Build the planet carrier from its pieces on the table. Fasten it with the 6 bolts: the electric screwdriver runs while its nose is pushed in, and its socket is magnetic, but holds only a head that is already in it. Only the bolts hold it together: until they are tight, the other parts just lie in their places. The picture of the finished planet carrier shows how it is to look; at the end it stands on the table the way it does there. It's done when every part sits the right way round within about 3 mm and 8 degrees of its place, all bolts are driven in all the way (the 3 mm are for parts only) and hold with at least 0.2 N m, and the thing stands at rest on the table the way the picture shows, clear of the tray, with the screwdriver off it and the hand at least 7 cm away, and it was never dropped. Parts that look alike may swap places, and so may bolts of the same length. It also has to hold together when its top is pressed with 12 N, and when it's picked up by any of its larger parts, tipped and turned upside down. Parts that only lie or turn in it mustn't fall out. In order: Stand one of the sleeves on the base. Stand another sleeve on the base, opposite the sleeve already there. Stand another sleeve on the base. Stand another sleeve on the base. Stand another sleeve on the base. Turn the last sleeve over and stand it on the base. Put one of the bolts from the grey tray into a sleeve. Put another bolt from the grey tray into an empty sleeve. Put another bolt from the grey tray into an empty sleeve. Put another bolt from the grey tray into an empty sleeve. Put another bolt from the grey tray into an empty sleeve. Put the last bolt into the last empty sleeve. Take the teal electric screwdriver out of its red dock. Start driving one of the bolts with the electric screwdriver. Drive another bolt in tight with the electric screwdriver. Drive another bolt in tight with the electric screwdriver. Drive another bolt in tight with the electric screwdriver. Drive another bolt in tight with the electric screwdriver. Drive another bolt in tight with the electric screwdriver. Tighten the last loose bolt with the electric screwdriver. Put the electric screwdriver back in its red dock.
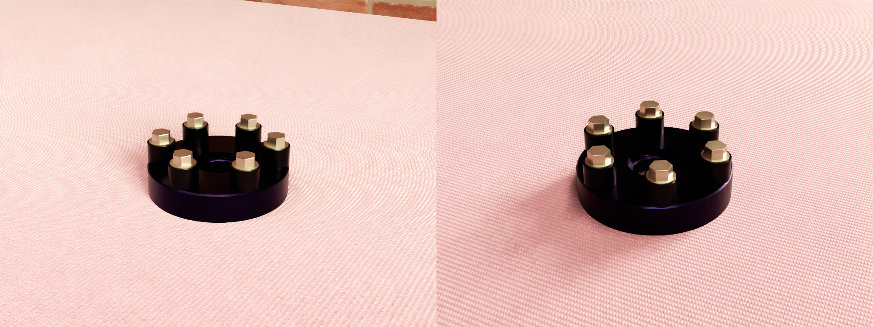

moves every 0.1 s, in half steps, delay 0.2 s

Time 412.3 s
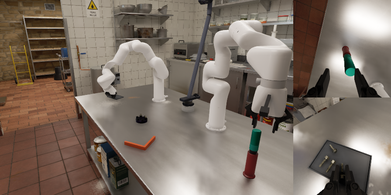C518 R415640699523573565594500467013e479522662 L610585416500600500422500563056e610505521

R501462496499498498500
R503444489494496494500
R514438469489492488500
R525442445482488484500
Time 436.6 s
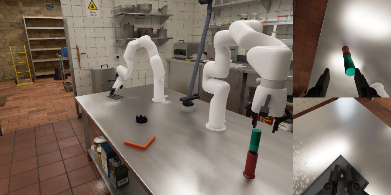C518 R408638711441579486493512599017e491512680 L610585416500600500422500563056e610505521

hold
hold
R498500499
R498500499500500500483
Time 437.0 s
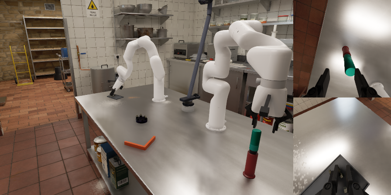C518 R407639712441579486493512599017e490512680 L610585416500600500422500563056e610505521

hold
hold
hold
hold
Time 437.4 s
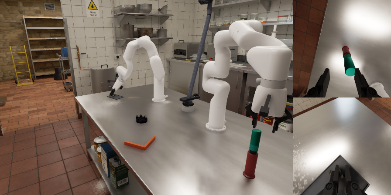C518 R407639712441579486493512599013e490513680 L610585416500600500422500563056e610505521

hold
hold
hold
hold
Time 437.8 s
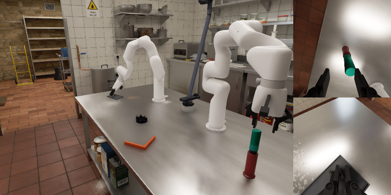C518 R407639712441579486493512599012e490513680 L610585416500600500422500563056e610505521

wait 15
R500496500
R500484500
R501468496498502499500
R503450489494506498500
R510440474487510494500
R515442457480516490500
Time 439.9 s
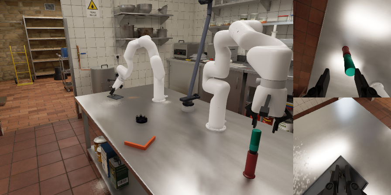C518 R407636711441579486494513599012e493511680 L610585416500600500422500563056e610505521

R524452440475520486500
R529466431473522486500
R531476432473524486500
R533484424472524483500
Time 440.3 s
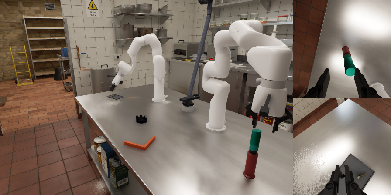C518 R412623701445581481508527596012e510505679 L610585416500600500422500563056e610505521

R534484423472526483500
R534488423474524484500
R536492423474524482500
R535496425474524482500
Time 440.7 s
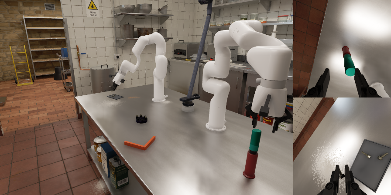C518 R418620688450583475526541587012e519504679 L610585416500600500422500563056e610505521

R533496424474524482500
R533498424475524480500
R534498421475526478500
R534500421477526478500
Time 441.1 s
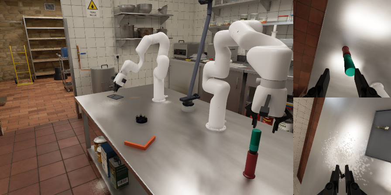C518 R425619672456584469546551572012e528504678 L610585416500600500422500563056e610505521

R533498420477524480500
R532500422477524478500
R534502423478524477500e516502490
R535502425480524477500
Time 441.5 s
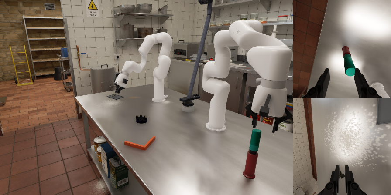C518 R433618654463584461568553550012e535505678 L610585416500600500422500563056e610505521

R535500425480524477500
R535500427480524477500
R536498423480524475500
R537500426480524475500
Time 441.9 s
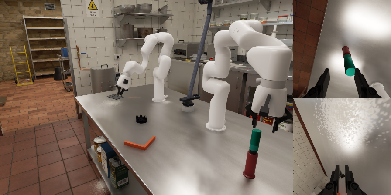C518 R440619640469584456582547532012e537505677 L610585416500600500422500563056e610505521

R537500427480524475500
R540500429481524473500
R541498427483524474500
R542498425483522474500
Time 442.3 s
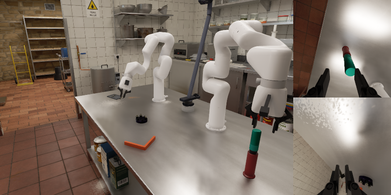C518 R448619625476582449594534510012e537505677 L610585416500600500422500563056e610505521

R541498427483522474500
R542498429483522472500
R546498430486522471500
R550500432486522471500
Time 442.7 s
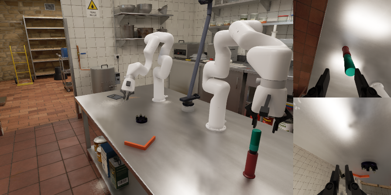C518 R458618607483579442599513489012e536505676 L610585416500600500422500563056e610505521

R553502435486522471500
R554502439486522471500
R560500439486522471500
R565500444486522469500
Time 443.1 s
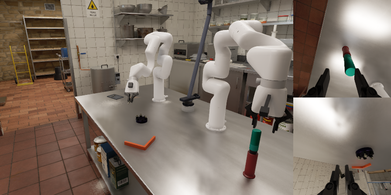C518 R467618595489577437596493474012e534504675 L610585416500600500422500563056e610505521

R567500445486520469500
R565504451488520469500
R566508453489520467500
R565518457490518470500
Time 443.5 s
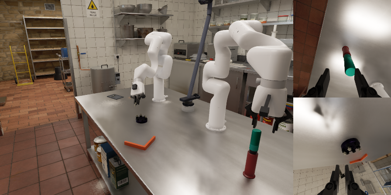C518 R480618583495572431587469461012e532504674 L610585416500600500422500563056e610505521

R560528462492516472500
R542540473493510481500
R520544483497504491500
R506540494499502496500
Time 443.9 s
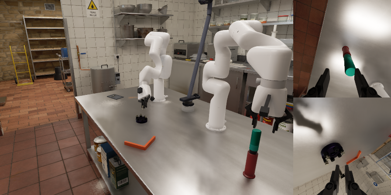C518 R495623573501567426570447452012e525504667 L610585416500600500422500563056e610505521

R503526497
R498514501
R499504502
hold
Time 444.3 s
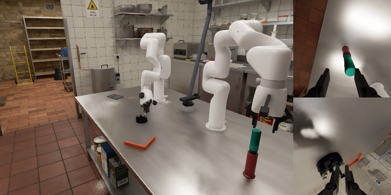C518 R497630572502567425568444452012e518505662 L610585416500600500422500563056e610505521

hold
R500500500
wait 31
R500502500
R500504500
R499506502
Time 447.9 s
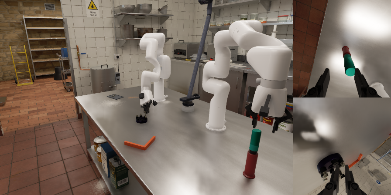C518 R497630572502567425568445452012e518506661 L610585416500600500422500563056e610505521

R498506501
R498506501
R498504499
R500504500
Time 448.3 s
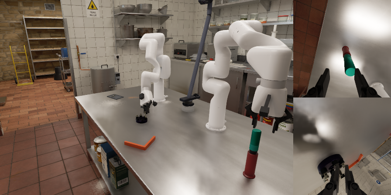C518 R497631572502567425568445452012e517506661 L610585416500600500422500563056e610505521

R500506500
hold
hold
hold
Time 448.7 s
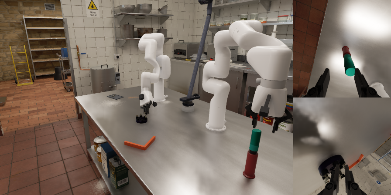C518 R496632572502567425568445452012e516506660 L610585416500600500422500563056e610505521

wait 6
R500502500
R502504501
R502506501
R500506500
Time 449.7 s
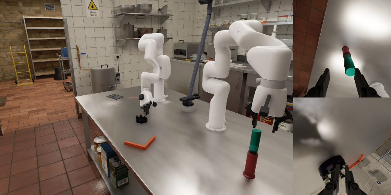C518 R496633572502567425568445452012e515506660 L610585416500600500422500563056e610505521

R501506498
R501504498
R500504500
R498504501
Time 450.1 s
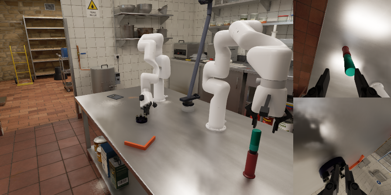C518 R497634572502567425568445452012e514507659 L610585416500600500422500563056e610505521

R498504501
hold
hold
R500500500
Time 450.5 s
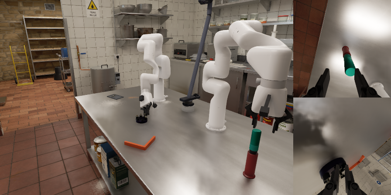C518 R496635572502567425568444452012e513507658 L610585416500600500422500563056e610505521

hold
hold
R500500500500500500514
R500500500500500500509
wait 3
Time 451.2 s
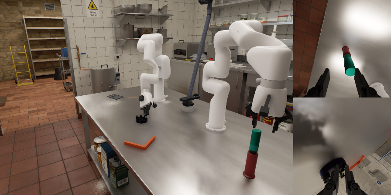C518 R496635572502567425568444452017e513507658 L610585416500600500422500563056e610505521

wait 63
R500496500
R500484500
R499468502
R495454503501498504500
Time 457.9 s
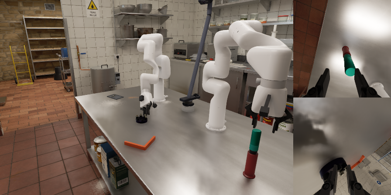C518 R496635572502567425568444452022e513507658 L610585416500600500422500563056e610505521

R485450508502494509500
R469458520502486520500
R455472530505482526500
R447484538505480531500
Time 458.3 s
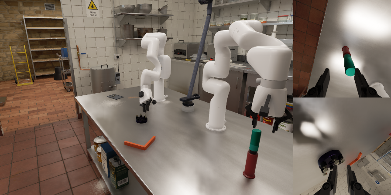C518 R495626573501567426570447453022e522505665 L610585416500600500422500563056e609505521

R445488538505480533500
R448494541507478531500
R449496539507478531500
R449498539507478531500
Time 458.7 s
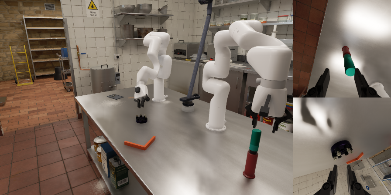C518 R485622580497569428586465463022e528504670 L610585416500600500422500563056e610505521

R450502541507478531500
R451502544507478531500
R454502549507478531500
R455500551508478530500
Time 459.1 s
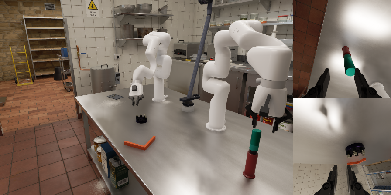C518 R473622589492572431597490479022e530504672 L610585416500600500422500563056e610505521

R459500552508478530500
R463500554510478530500
R463498554510478530500
R465498552510478528500
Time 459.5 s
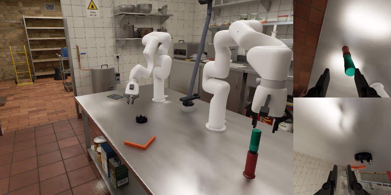C518 R465622598488573433599509493022e531504673 L610585416500600500422500563056e610505521

R466500557510478528500
R467500555510478530500
R468502557512478529500
R468502557512476529500
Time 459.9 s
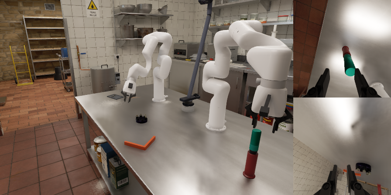C518 R457621610483574435595531510022e533504675 L610585416500600500422500563056e610505521

R468498557512476529500
R469500560512478529500
R470498558513478527500
R471500560515478527500
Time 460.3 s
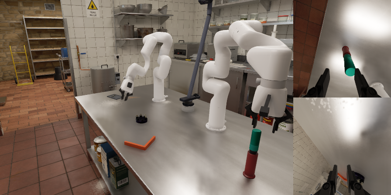C518 R450622622478575438583548529022e534504675 L610585416500600500422500563056e610505521

R473498563515476527500
R475500561515476527500
R475500561515478526500
R473502561515478526500
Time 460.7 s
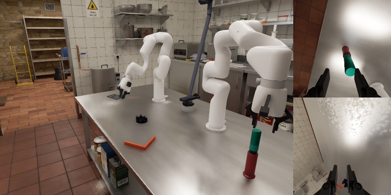C518 R444621634472576441565560547022e534504676 L610585416500600500422500563056e610505521

R473502561515476526500
R475502561515476526500
R473500561517476526500
R474498559517476526500
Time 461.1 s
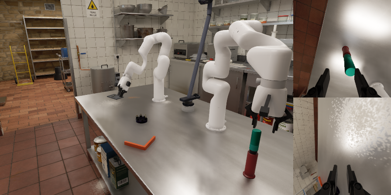C518 R439622647468576444544564563022e531504676 L610585416500600500422500563056e610505521

R471496560517478526500
R473500563518478524500
R474502557518476524500
R471500560518476524500
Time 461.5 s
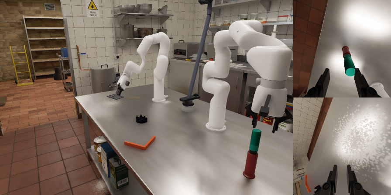C518 R433621660462576447519562576022e528504677 L610585416500600500422500563056e610505521

R474502559518478522500
R473502561520478523500
R475504561520476525500
R476504560520476525500
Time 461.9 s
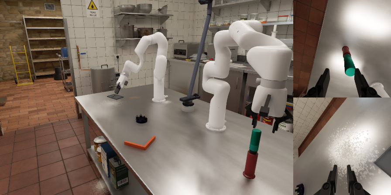C518 R427622672458576450495553585022e522504678 L610585416500600500422500563056e610505521

R476506558520478523500
R476508558521478521500
R475510561521478521500
R476512560520476523500
